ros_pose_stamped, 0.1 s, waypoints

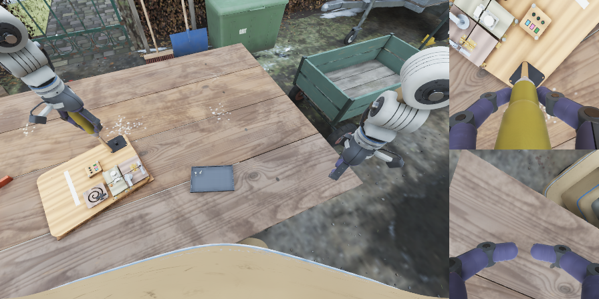R 340 -321 116, -1 0 -100, -76 64 0, 12, tips 0 -14 130, 0 14 131. L 461 413 158, 2 -1 -100, 19 98 0, 22, tips 0 20 145, 0 -19 146. Base. Head 0 57. Camera 91 0 610, 54 0 -84, 0 -100 0
right_pose: {position: {x: 0.3395, y: -0.3211, z: 0.1164}, orientation: {x: 0.421, y: -0.907, z: 0.000, w: 0.003}}
right_gripper: {position: 0.0120}
right_thumb: {thumb_x: 0.0000, thumb_y: -0.0144, thumb_z: 0.1302}
right_index: {index_x: 0.0000, index_y: 0.0142, index_z: 0.1308}
left_pose: {position: {x: 0.4611, y: 0.4126, z: 0.1583}, orientation: {x: 0.098, y: 0.995, z: -0.003, w: 0.009}}
left_gripper: {position: 0.0217}
left_thumb: {thumb_x: 0.0000, thumb_y: 0.0196, thumb_z: 0.1452}
left_index: {index_x: 0.0000, index_y: -0.0187, index_z: 0.1463}
base: {forward: 0.0000, left: 0.0000, turn_left: 0.000}
head: {pan: -0.001, tilt: 0.994}

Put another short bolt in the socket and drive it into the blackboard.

right_pose: {position: {x: 0.3396, y: -0.3216, z: 0.1162}, orientation: {x: 0.421, y: -0.907, z: 0.000, w: 0.003}}
right_gripper: {position: 0.0121}
right_thumb: {thumb_x: 0.0000, thumb_y: -0.0150, thumb_z: 0.1296}
right_index: {index_x: 0.0000, index_y: 0.0135, index_z: 0.1309}
left_pose: {position: {x: 0.4609, y: 0.4132, z: 0.1582}, orientation: {x: 0.098, y: 0.995, z: -0.003, w: 0.009}}
left_gripper: {position: 0.0068}
left_thumb: {thumb_x: 0.0000, thumb_y: -0.0106, thumb_z: 0.1298}
left_index: {index_x: 0.0000, index_y: 0.0249, index_z: 0.1187}
base: {forward: 0.0003, left: -0.0002, turn_left: -0.001}
head: {pan: -0.012, tilt: 0.993}
